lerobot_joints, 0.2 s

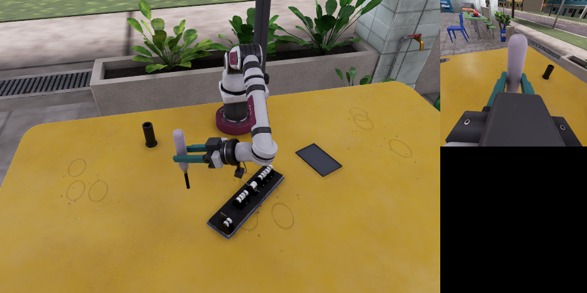R joints 5 54 67 -105 123 85, 402 -246 243, -46 -83 -32, -87 49 -1, 29. Camera 1053 -237 860, -73 11 -68, 18 98 -2
{"j1.pos": 4.8, "j2.pos": 54.3, "j3.pos": 67.3, "j4.pos": -104.7, "j5.pos": 123.4, "j6.pos": 85.2, "grip.pos": 37}

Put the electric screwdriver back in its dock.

{"j1.pos": 10.9, "j2.pos": 52.6, "j3.pos": 70.1, "j4.pos": -104.9, "j5.pos": 125.3, "j6.pos": 86.0, "grip.pos": 0}
